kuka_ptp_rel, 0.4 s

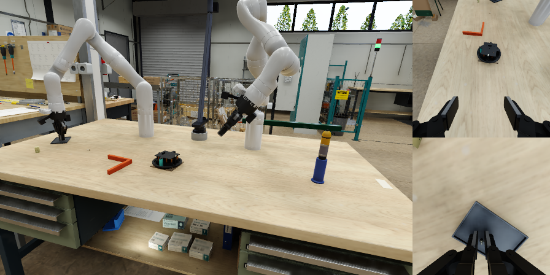R joints -61 43 -10 103 12 35 23, 327 -704 29, 0 0 -100, -36 -93 0, 11. L joints 13 31 38 107 -55 77 -39, 471 236 200, 0 -61 -79, -100 0 0, 76. Camera 1278 377 410, -93 -24 -29, -26 96 3

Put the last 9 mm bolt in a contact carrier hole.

R: PTP_REL {A1 -0.05, A2 -0.22, A3 -0.07, A4 -0.05, A5 -0.06, A6 0.28, A7 0.05}
R: GRIP(0.2)
